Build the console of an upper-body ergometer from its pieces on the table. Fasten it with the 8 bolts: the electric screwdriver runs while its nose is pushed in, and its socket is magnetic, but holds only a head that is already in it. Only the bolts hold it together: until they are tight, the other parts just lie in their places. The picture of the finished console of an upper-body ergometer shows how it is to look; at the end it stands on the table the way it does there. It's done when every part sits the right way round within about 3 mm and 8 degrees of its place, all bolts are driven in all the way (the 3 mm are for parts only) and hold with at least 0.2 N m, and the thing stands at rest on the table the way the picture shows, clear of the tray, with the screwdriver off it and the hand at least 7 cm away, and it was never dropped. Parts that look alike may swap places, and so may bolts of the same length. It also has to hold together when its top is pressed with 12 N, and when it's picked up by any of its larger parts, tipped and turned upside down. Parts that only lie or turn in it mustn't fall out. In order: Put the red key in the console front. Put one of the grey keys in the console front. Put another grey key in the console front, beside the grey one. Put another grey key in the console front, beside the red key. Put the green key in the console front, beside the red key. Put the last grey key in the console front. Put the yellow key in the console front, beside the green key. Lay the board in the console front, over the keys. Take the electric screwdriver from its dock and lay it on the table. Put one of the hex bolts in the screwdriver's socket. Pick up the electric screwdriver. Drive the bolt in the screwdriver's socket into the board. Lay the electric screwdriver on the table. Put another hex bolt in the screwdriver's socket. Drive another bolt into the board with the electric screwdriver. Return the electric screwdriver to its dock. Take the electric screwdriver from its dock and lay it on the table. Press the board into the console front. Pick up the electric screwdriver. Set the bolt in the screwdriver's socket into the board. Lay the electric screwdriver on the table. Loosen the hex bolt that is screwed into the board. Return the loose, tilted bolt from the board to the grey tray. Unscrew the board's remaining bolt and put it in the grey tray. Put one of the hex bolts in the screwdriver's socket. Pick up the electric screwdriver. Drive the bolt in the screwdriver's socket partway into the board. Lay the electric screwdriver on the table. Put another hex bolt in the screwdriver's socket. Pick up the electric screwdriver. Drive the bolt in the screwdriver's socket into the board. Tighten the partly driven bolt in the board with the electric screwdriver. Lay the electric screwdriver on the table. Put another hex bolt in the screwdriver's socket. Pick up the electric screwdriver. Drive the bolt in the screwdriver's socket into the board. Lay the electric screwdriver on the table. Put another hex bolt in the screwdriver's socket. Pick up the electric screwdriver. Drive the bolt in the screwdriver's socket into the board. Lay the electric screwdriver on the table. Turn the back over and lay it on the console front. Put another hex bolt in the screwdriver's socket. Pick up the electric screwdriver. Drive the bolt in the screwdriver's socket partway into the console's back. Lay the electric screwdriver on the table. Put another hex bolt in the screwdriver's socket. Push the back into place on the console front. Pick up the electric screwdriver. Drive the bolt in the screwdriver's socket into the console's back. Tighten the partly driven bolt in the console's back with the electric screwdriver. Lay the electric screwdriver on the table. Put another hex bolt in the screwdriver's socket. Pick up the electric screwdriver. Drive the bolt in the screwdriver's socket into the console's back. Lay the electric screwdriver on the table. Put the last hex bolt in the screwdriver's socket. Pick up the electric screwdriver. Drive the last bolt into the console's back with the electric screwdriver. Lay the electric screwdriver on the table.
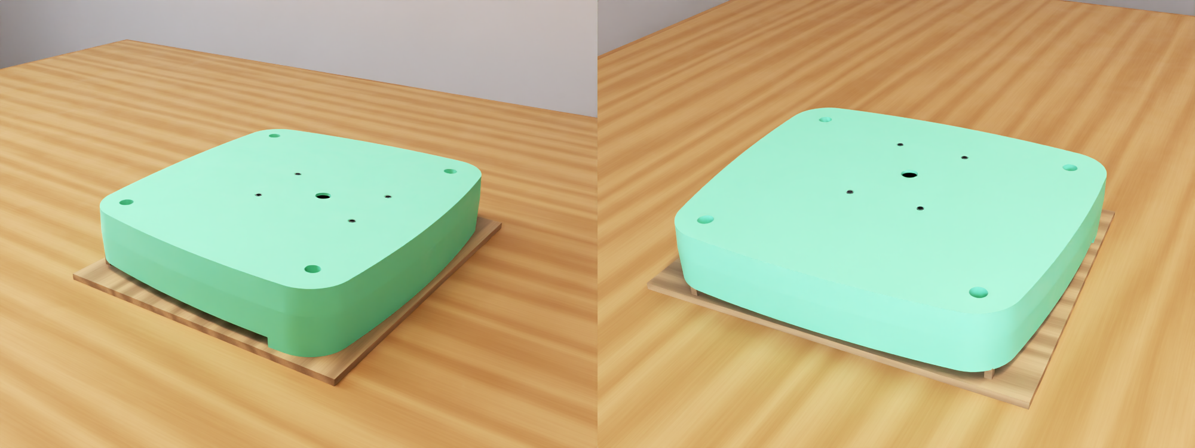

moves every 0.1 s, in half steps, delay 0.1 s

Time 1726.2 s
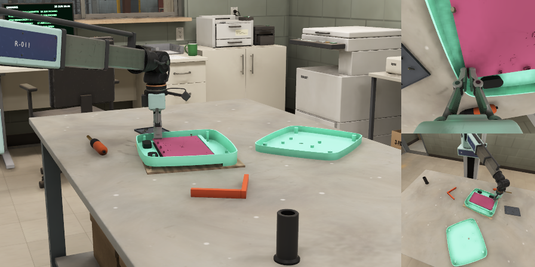C513 R464609698501600499511499401005e451546676

R500516500498484501500
R500516500498484501500
hold
hold
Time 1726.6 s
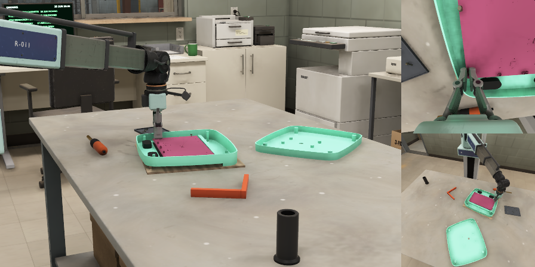C513 R464609698502600499519499402005e451546677

hold
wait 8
R500510500
R499502498
R499500498
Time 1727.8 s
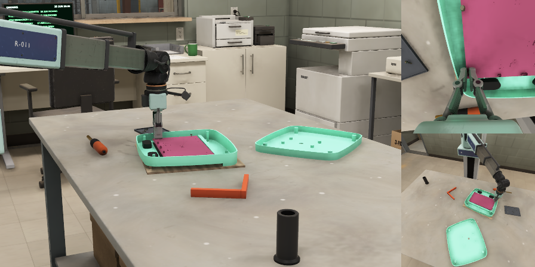C513 R464609698502600499522498403005e451546677

hold
hold
hold
hold
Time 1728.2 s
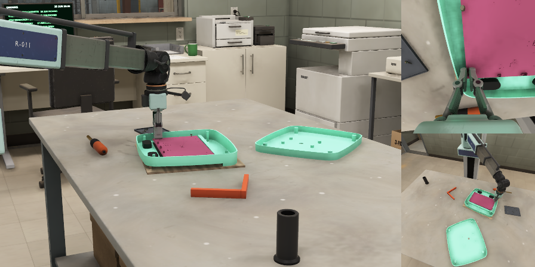C513 R464609698502600499522498403005e451546676

hold
hold
hold
R499500498500498500514
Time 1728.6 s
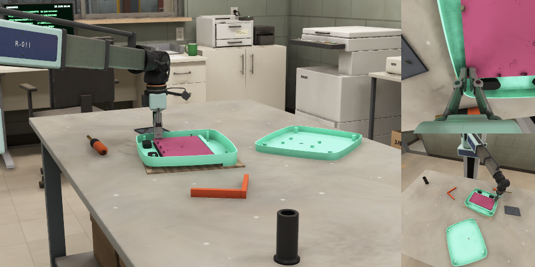C513 R464609698502600499522498403005e451546676

R499500498500498500504
R499498498
R501500502501500502500
hold
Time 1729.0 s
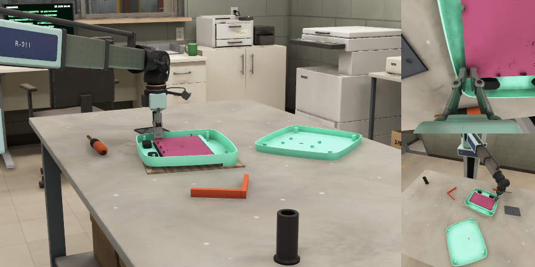C513 R464609698502600499523498403010e451546676

hold
hold
hold
R500500500500500500490
hold
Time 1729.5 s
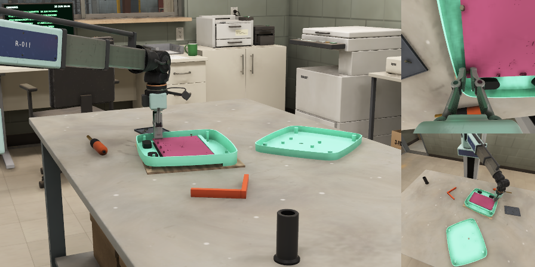C513 R464609697501600499523499403010e451546676

hold
hold
hold
hold
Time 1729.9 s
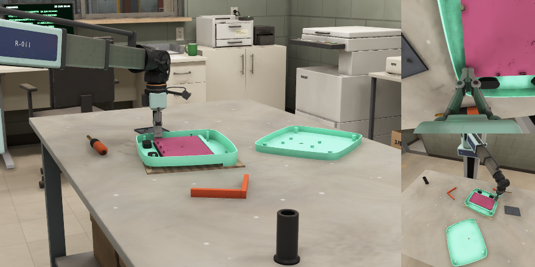C513 R464609697501600499523499403000e451545676

hold
hold
hold
hold
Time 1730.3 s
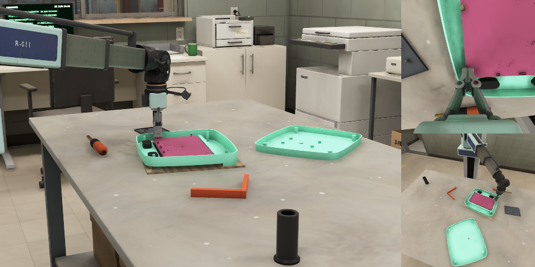C513 R464609697501600499523499403000e451545676

hold
hold
hold
hold
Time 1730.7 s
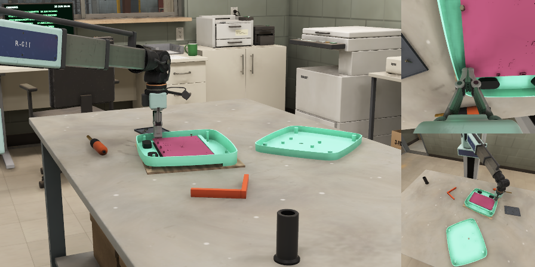C513 R464609697501600499523499403000e451545676

hold
hold
hold
hold
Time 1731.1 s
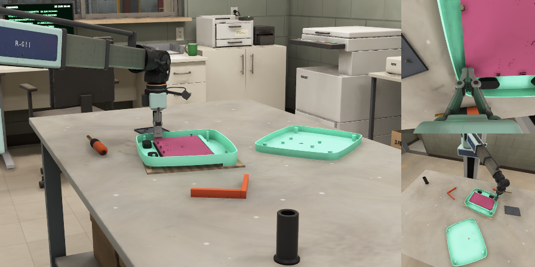C513 R464609697501600499523499403000e451545676

hold
hold
hold
hold
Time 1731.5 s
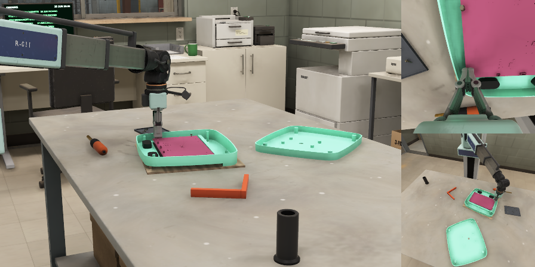C513 R464609697501600499523499403000e451545676

hold
hold
hold
hold
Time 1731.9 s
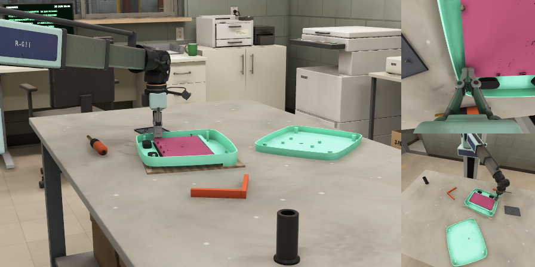C513 R464609697501600499523499403000e451545676

hold
hold
hold
hold
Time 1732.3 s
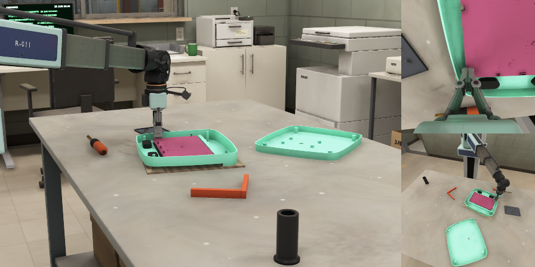C513 R464609697501600499523499403000e451545676

hold
hold
hold
hold
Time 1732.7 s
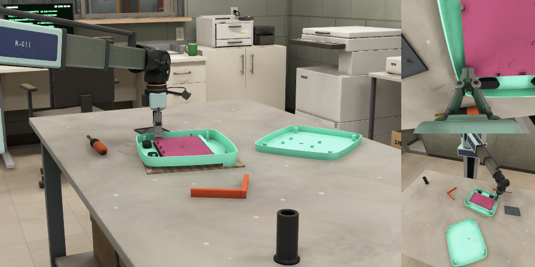C513 R464609697501600499523499403000e451545676

hold
hold
hold
hold
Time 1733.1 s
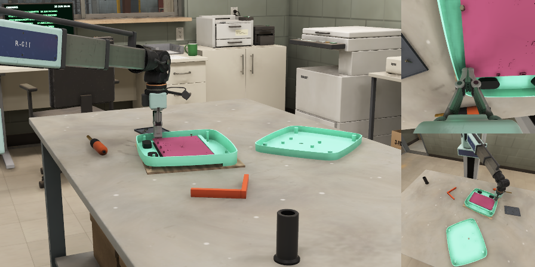C513 R464609697501600499523499403000e451545676

hold
hold
hold
hold
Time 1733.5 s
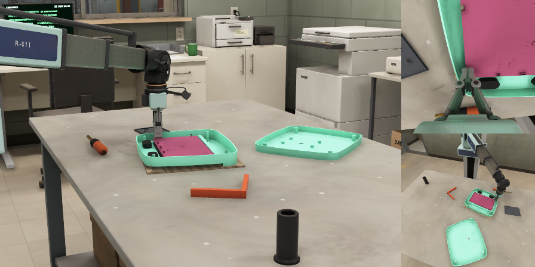C513 R464609697501600499523499403000e451545676

hold
hold
R500502500
R500496500
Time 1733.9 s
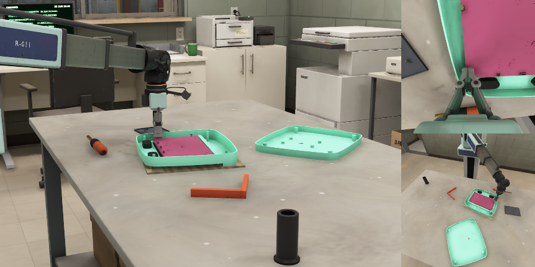C513 R464609697501600499523499403000e451545676

R500488500
R500474500
R501464497500504500507
R501464487500514500500
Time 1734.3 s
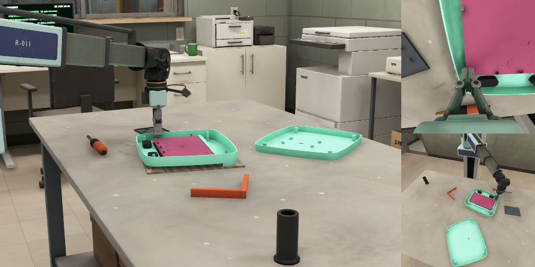C513 R464606697501600499523499403000e451544676

R501472474500526500515
R500484457500542500500
R500494444500556500508
R499500436500564500500
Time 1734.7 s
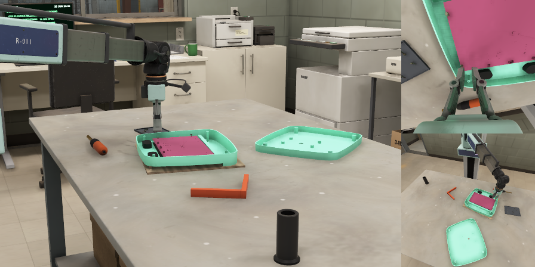C513 R464602694501600499510499400015e451539672

R497502432502568499508
R497502432501568497500
R499502432499568498509
R499502432500566500500
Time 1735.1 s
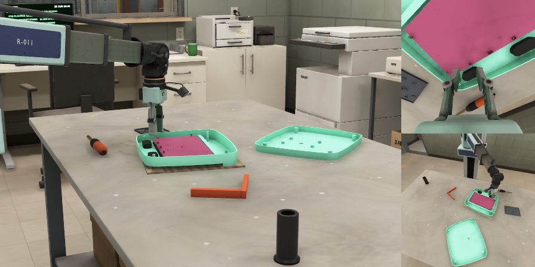C513 R465602680500600499466499406041e450539661

R499504432500566500508
R496502431500568500500
R495502433500568500508
R495502433500568500500
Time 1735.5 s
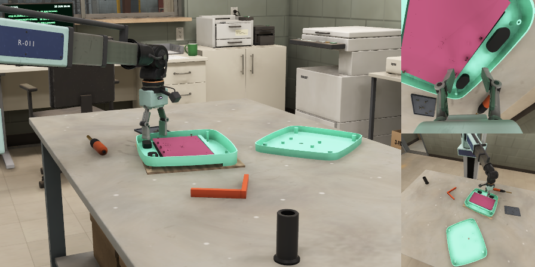C513 R465602668500600498431498427062e449539650

R498502434500566500508
R501502435500564500500
R501502442500558500500
R499502453499546498503
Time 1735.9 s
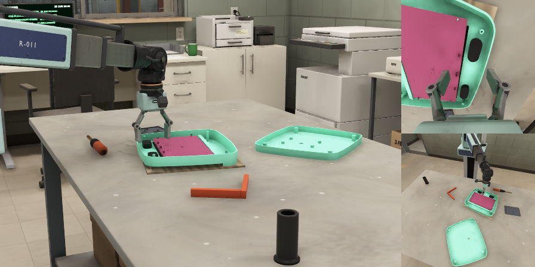C513 R464603656499600499409498460077e449539639

R500502468499532498500
R500500483
hold
R499500498500502500500
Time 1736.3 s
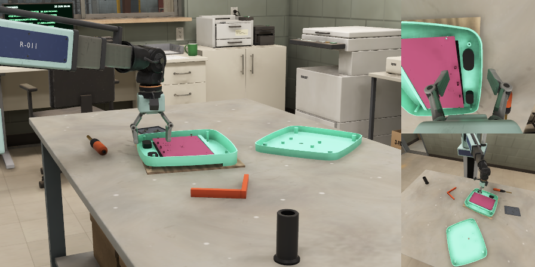C513 R464603650499600499403499477080e448539633

hold
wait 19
R500502500
R502506499
R502510499
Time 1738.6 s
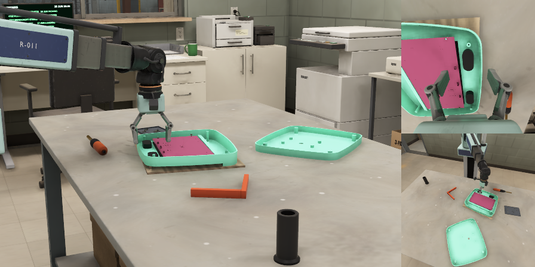C513 R464603650499600499403499477080e448539633

R502512499
R500514500
R498514501
R498514501
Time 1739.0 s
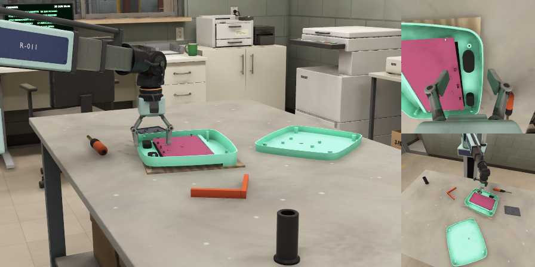C513 R464605650499600499403499477080e448541633

R500514500
R500514500
R500512500
R500512500
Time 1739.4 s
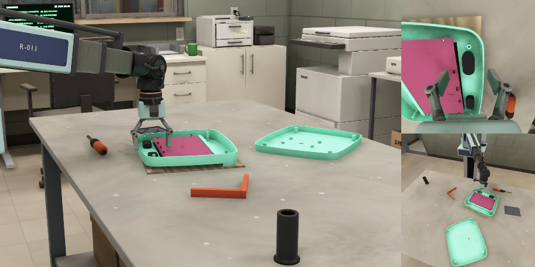C513 R464607650499600499403499477080e448543633

R500512500
R500512500
hold
hold
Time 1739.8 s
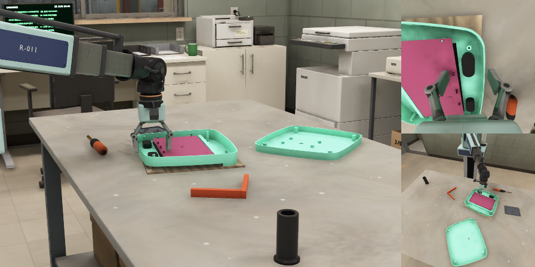C513 R464610650499600499403499477080e448545633

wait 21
R500500500500500500488
hold
hold
R500502500
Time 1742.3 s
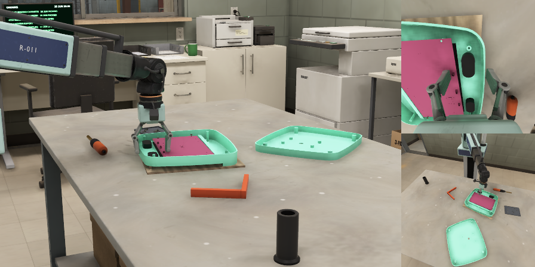C513 R464610650499600499403499477069e448545633

hold
hold
hold
hold
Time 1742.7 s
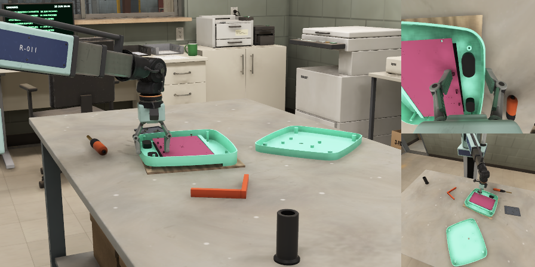C513 R464610650499600499403499477069e448545633

hold
hold
hold
hold
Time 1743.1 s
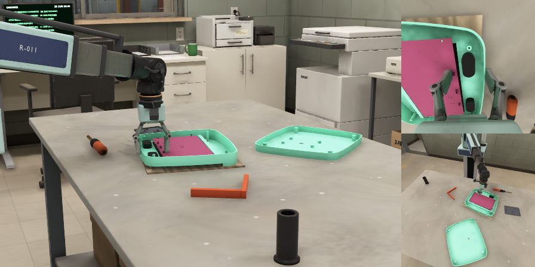C513 R464610650499600499403499477069e448545633

hold
hold
hold
hold
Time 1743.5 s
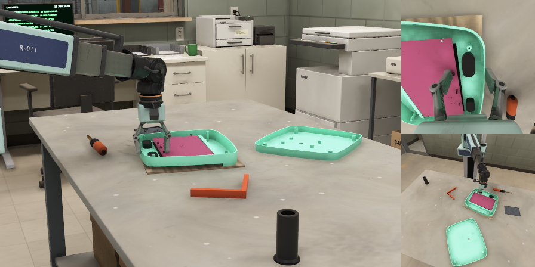C513 R464610650499600499403499477069e448545633

hold
hold
hold
hold
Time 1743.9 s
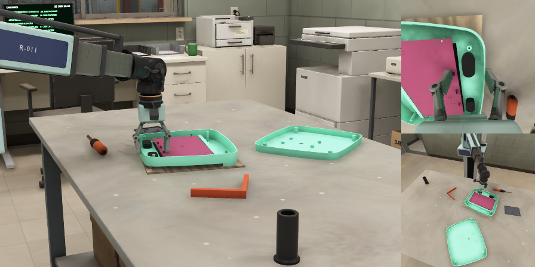C513 R464610650499600499403499477069e448545633

hold
hold
hold
hold
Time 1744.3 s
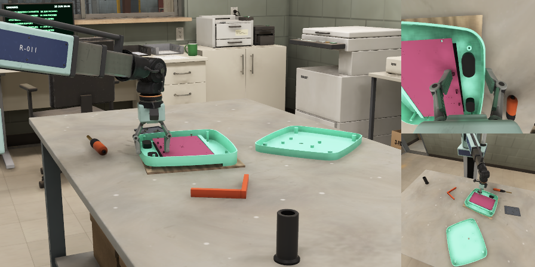C513 R464610650499600499403499477069e448545633

hold
hold
hold
hold
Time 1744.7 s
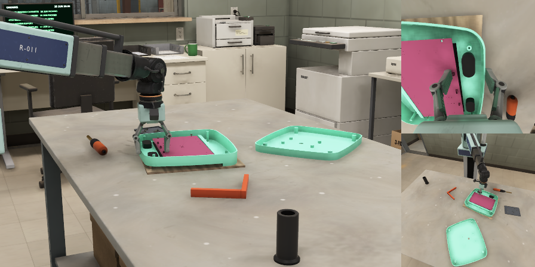C513 R464610650499600499403499477069e448545633

hold
hold
hold
hold
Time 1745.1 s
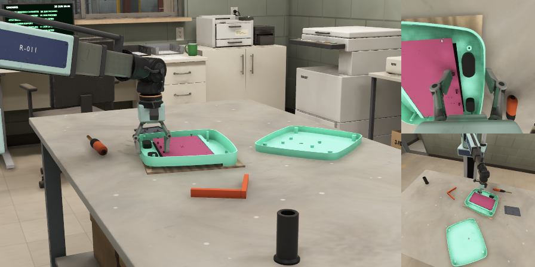C513 R464610650499600499403499477069e448545633

hold
hold
R500502500500500500496
R500502500500500500506
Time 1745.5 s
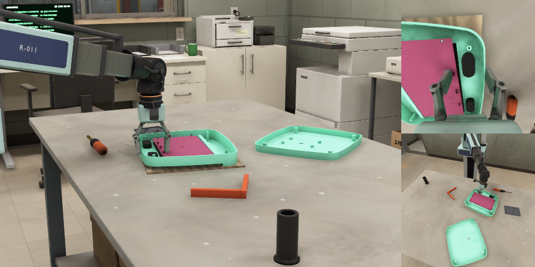C513 R464610650499600499403499477069e448545633

hold
hold
hold
hold
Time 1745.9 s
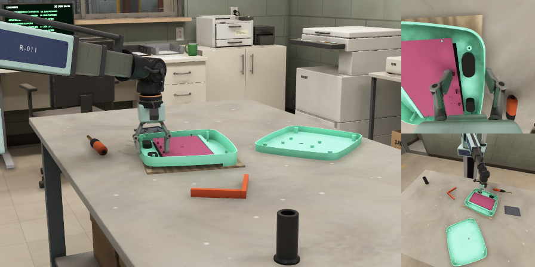C513 R464610650499600499403499477069e448545633

hold
hold
hold
hold
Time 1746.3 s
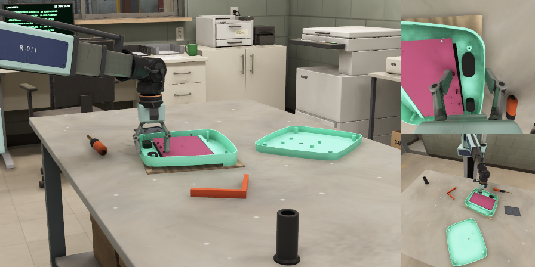C513 R464610650499600499403499477069e448545633

hold
hold
hold
hold
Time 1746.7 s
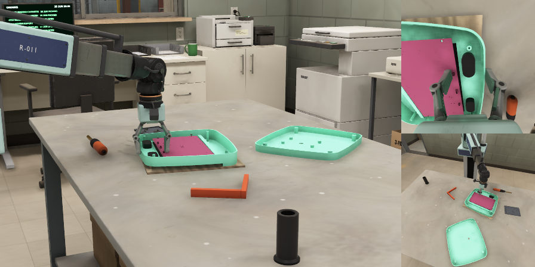C513 R464610650499600499403499477069e448545633

hold
hold
hold
hold
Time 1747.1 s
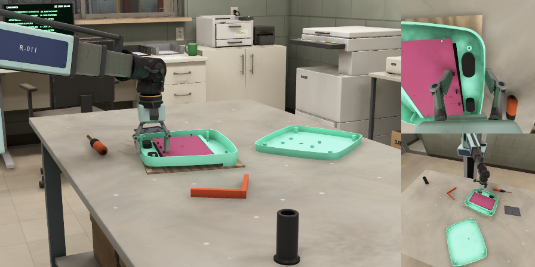C513 R464610650499600499403499477069e448545633

hold
hold
hold
hold
